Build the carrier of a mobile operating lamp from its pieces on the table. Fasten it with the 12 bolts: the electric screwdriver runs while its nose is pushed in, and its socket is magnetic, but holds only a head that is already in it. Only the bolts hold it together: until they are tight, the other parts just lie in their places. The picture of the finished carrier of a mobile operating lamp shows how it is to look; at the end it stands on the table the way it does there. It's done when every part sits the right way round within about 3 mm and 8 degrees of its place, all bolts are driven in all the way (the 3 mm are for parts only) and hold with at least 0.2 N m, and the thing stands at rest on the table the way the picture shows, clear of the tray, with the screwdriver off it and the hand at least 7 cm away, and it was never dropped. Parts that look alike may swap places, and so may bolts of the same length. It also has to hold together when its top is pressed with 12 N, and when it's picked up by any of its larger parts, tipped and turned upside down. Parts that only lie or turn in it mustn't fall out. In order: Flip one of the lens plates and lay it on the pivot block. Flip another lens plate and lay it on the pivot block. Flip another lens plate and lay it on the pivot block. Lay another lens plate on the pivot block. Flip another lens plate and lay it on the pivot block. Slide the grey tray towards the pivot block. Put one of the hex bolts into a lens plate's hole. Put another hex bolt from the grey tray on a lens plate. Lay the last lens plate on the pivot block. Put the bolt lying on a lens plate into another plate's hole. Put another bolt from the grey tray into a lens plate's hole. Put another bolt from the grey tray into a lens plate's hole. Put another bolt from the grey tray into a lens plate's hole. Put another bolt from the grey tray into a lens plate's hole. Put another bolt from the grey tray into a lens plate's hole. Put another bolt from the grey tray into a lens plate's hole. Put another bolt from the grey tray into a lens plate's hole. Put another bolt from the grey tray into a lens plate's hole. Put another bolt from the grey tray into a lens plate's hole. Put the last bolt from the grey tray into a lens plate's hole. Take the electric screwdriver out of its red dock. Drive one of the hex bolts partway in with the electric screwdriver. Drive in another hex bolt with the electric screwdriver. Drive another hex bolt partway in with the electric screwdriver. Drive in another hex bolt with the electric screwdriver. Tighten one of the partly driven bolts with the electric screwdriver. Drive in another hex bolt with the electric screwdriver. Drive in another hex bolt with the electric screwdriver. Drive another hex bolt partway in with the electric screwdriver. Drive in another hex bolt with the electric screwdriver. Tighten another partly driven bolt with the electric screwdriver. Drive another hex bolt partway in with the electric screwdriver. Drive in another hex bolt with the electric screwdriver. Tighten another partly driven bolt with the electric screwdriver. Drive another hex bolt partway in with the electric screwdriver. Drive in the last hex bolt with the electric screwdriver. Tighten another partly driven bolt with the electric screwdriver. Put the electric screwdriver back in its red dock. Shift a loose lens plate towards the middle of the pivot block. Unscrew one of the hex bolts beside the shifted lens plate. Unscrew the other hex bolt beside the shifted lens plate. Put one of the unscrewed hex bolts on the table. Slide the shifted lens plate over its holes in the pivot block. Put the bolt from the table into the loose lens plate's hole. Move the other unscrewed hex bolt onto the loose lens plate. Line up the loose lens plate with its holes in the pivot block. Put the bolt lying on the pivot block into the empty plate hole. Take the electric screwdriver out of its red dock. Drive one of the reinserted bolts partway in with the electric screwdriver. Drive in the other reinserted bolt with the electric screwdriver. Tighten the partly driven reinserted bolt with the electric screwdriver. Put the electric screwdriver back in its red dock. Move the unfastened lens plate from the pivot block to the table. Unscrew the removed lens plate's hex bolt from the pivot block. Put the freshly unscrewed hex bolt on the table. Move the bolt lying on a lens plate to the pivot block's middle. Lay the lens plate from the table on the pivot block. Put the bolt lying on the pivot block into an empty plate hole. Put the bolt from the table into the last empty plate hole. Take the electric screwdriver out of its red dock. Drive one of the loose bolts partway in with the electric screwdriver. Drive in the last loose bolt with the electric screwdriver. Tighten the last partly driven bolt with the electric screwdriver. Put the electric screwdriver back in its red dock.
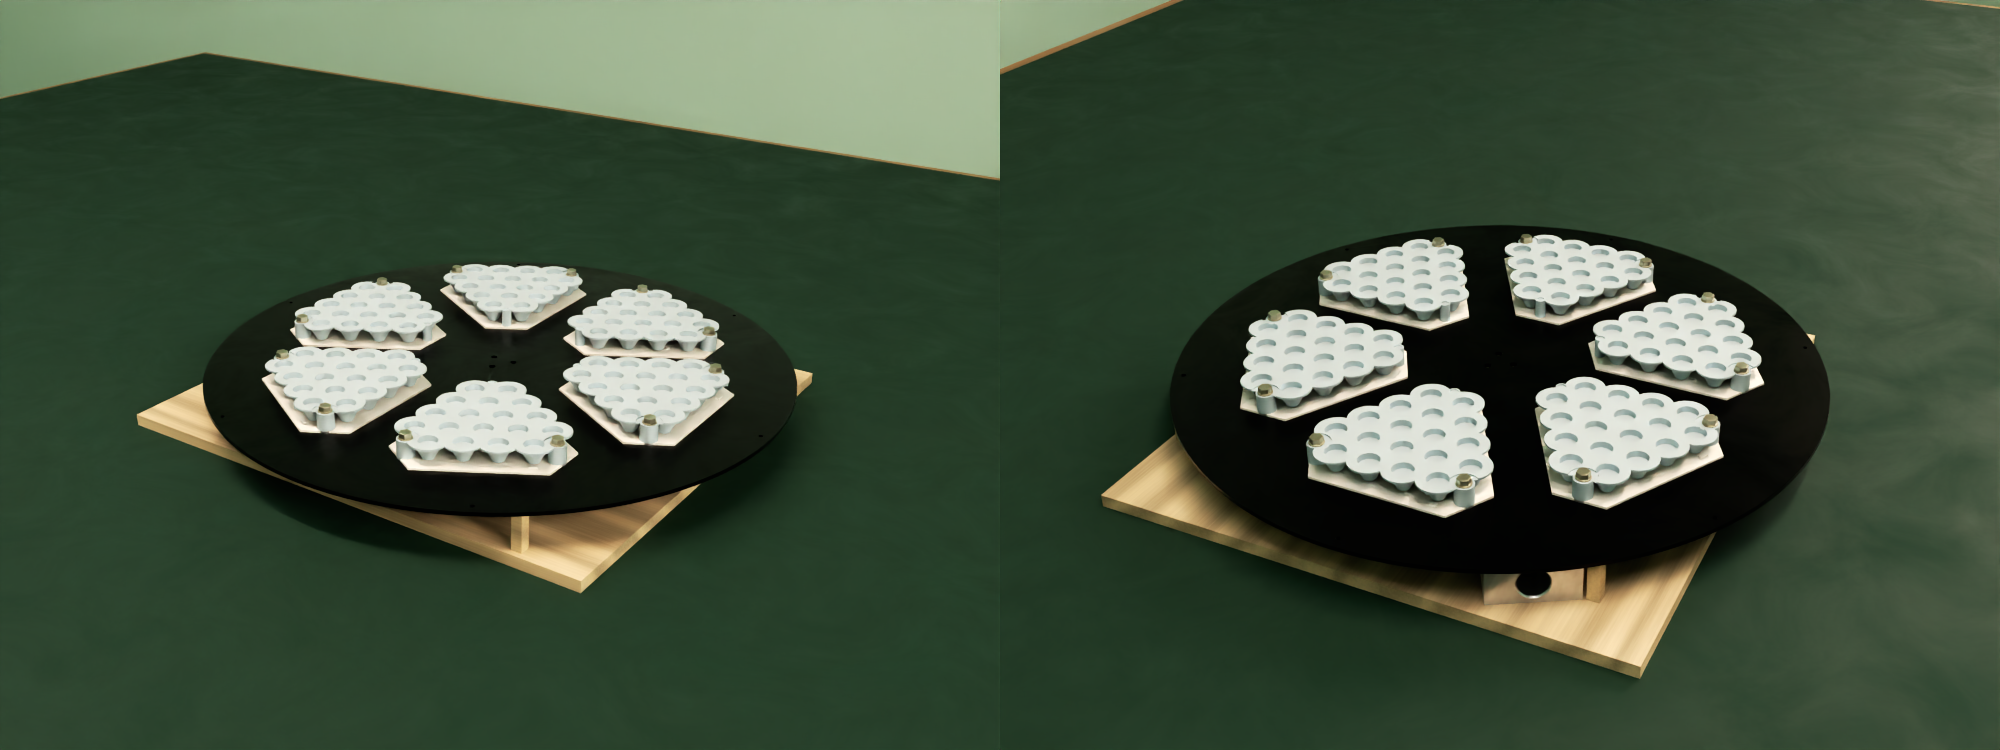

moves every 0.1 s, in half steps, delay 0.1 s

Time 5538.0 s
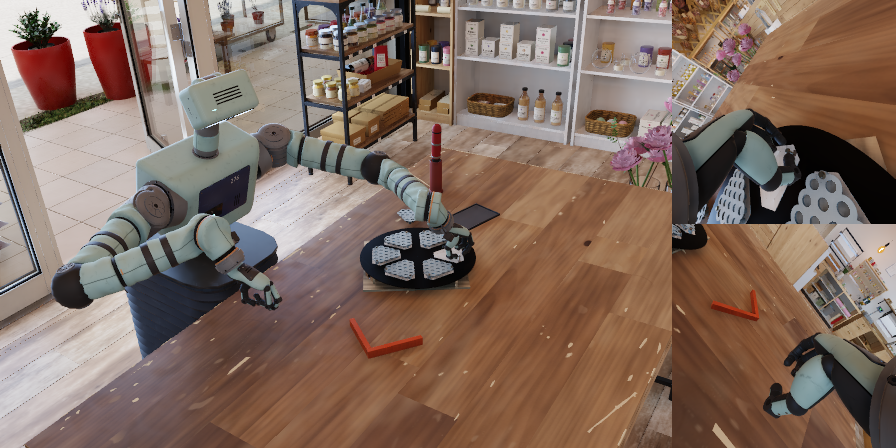C529 R444717553502600500589498454018t514518591i514560592m505536562e353688541 L565744635497600499410497457007t514475590i515446592m505464562e516702694

L500498503500572500500
L499498501499572501500
L501496501499570501500
L501496501499572501500
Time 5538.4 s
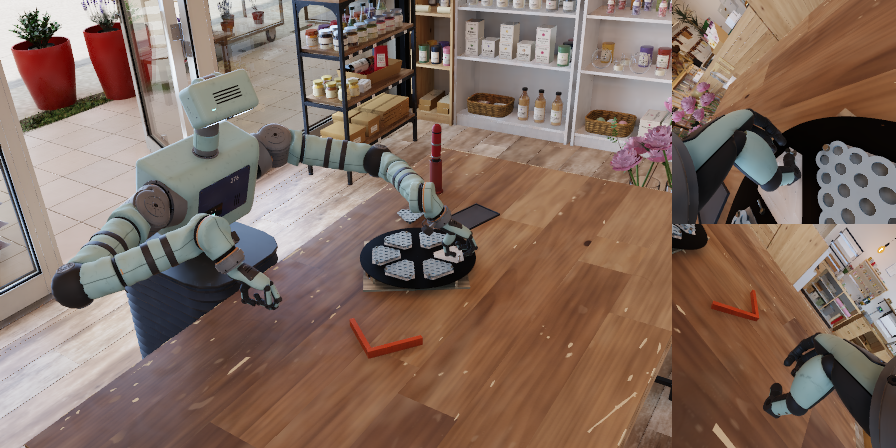C529 R444717553502600500589498454018t514518591i514560592m505536562e353688541 L566744634497600502401497510007t514475590i515446592m505464562e517703707

L500496503499572501500
L500496503499570501500
L501496501497570500500
L500498500497572500500
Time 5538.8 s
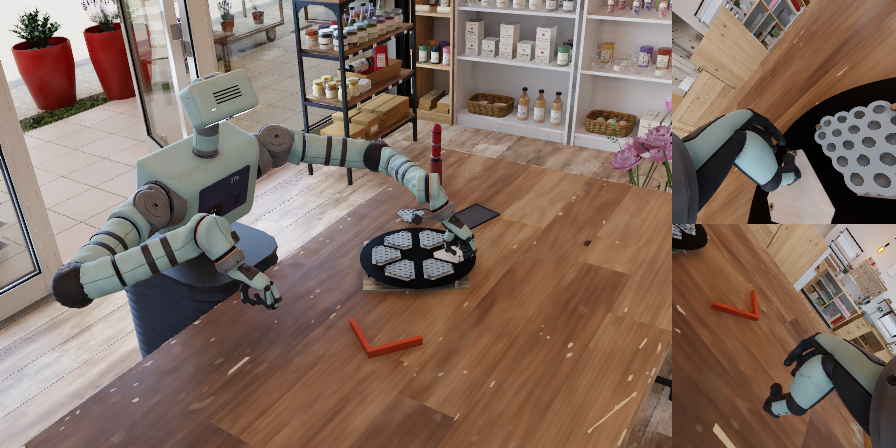C529 R444717553502600500589498454018t514518591i514560592m505536562e353688541 L567744633498600503420496561007t514475590i515446592m505464562e516703715

L500498500499572501500
L500496500499570501500
L499496501500568500500
L499496501500556500500
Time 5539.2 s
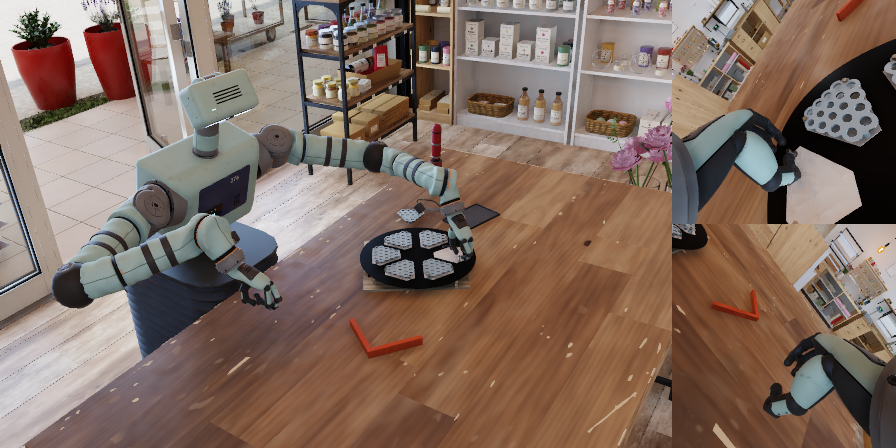C529 R444717553502600500589498454018t514518591i514560592m505536562e353688541 L567744632499600504463496593007t514475590i515446592m505464562e516704714

L497496500499540499500
L497496500499522499500
hold
hold
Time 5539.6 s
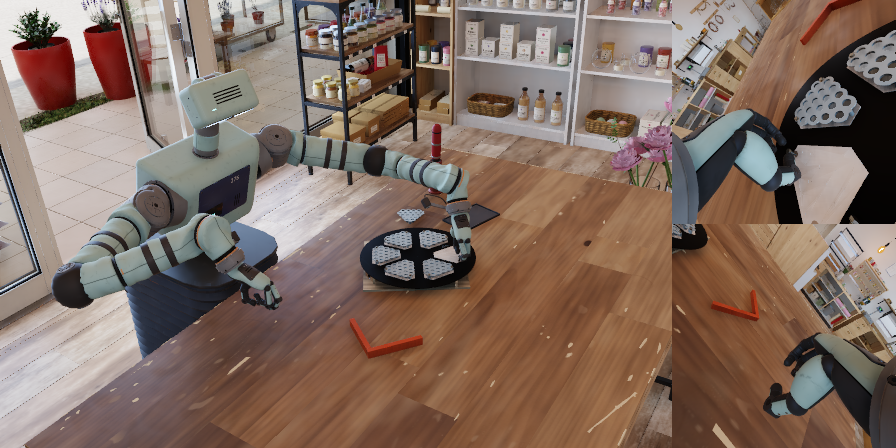C529 R444717553502600500589498454018t514518591i514560592m505536562e353688541 L567744632500600503482497598007t514475590i515446592m505464562e516705711

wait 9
Lt500496500i500505500
L497498503
L497498506i500505500
Li501505500
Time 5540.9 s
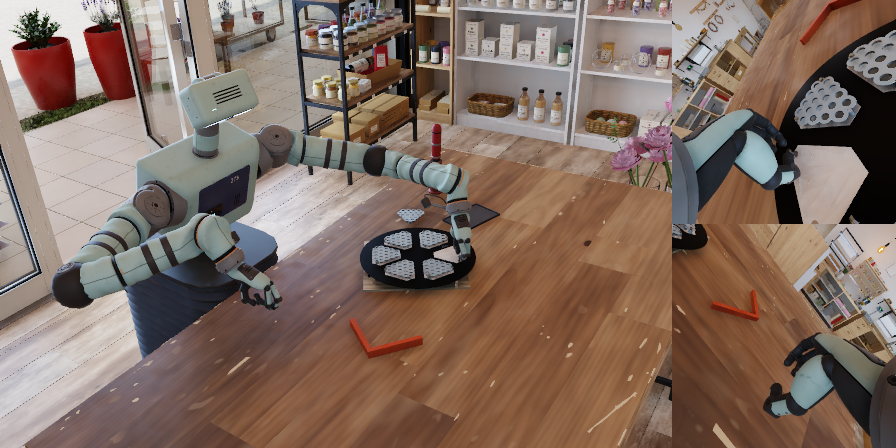C529 R444717553502600500589498454018t514518591i514560592m505536562e353688541 L567744632500600503482497598002t514472590i515450592m505464562e516705712

Lt500498501i501505500
Li501505500
Lt500497500i500501499
Lt500496499i500500499
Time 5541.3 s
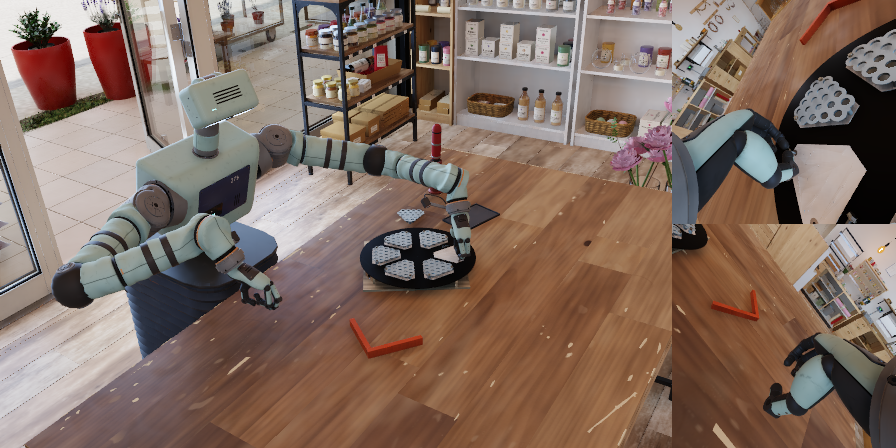C529 R444717553502600500589498454018t514518591i514560592m505536562e353688541 L567744632500600503482497598000t514469591i516454592m505464562e516705712

Lt500495499
L497498500t500496500
L497498500t500500499i500501500
Lt501498498i501504498m500500499
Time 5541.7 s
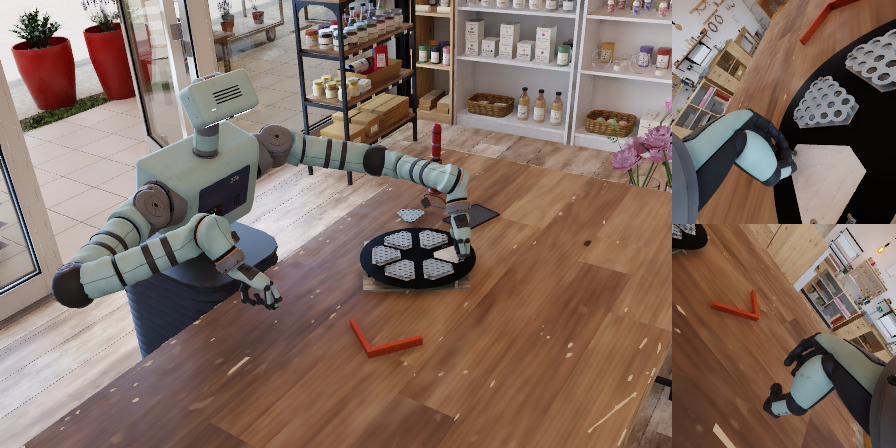C529 R444717553502600500589498454018t514518591i514560592m505536562e353688541 L566744632501600503482497598000t514467591i516453592m505463562e516705712

L499498501501496501500i501505498m500500497
L499498501500486500500t501497498
L497496503500474500500i500504498m500500497
L497496503500460500500m500500497
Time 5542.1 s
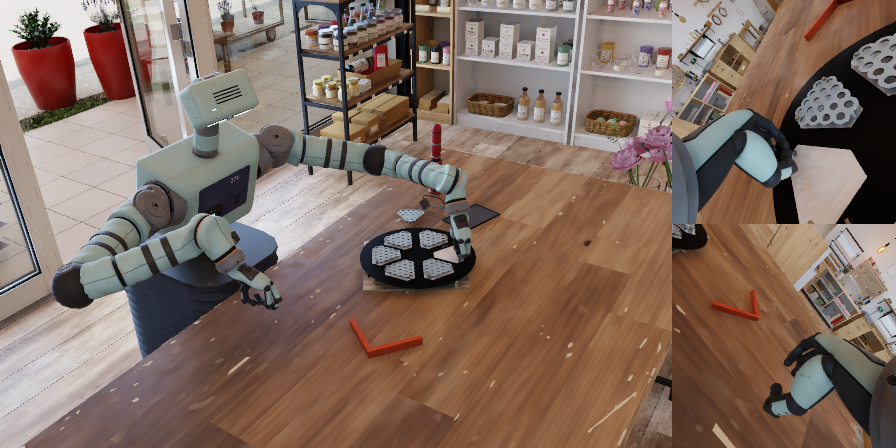C529 R444717553502600500589498454018t514518591i514560592m505536562e353688541 L567744632500600504471496596000t515468590i516454592m505463559e516705713

L497498503500450500500
L497498503500448500500m500500497
L497498503500448500500
L496496501500450500500m500500498
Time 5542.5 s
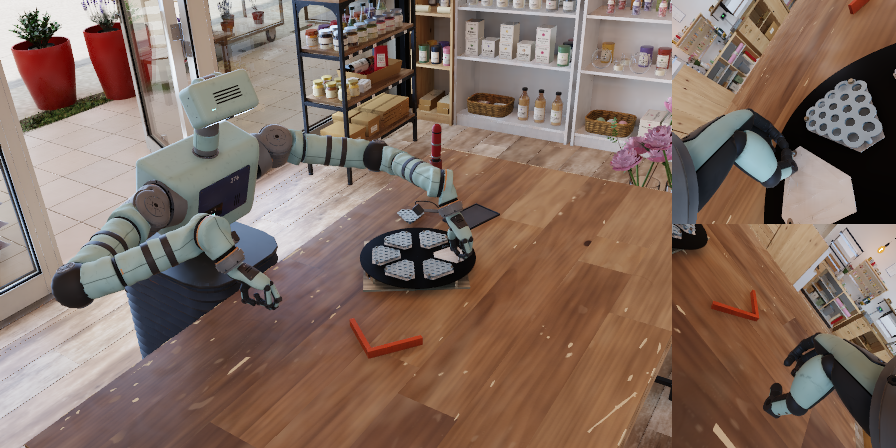C529 R444717553502600500589498454018t514518591i514560592m505536562e353688541 L567744633498600503437496577000t515468590i516454592m505463556e516703716

L496496501499450499500m500499498
L496496501499448499500
L496496501500448500500e504494476
L496496501500448500500
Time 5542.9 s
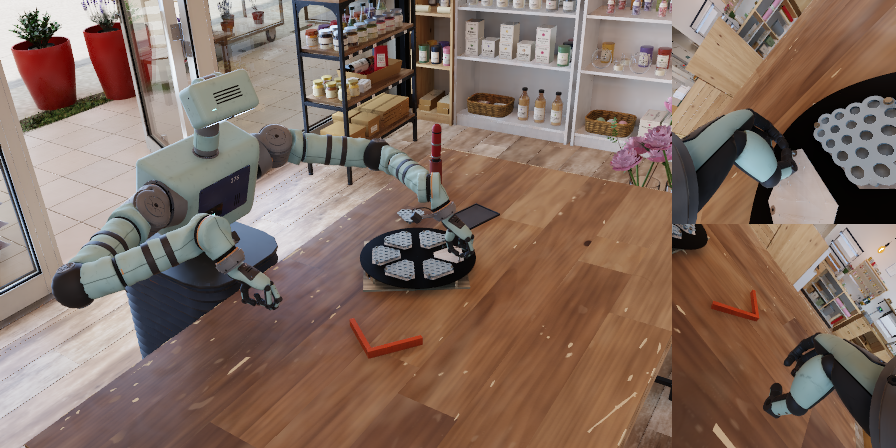C529 R444717553502600500589498454018t514518591i514560592m505536562e353688541 L567744634498600502412497547000t515467590i515453592m505462554e517702714

L496496501500448500500
L496498501501448501500
L494496500503448500500
L496496501501450499500
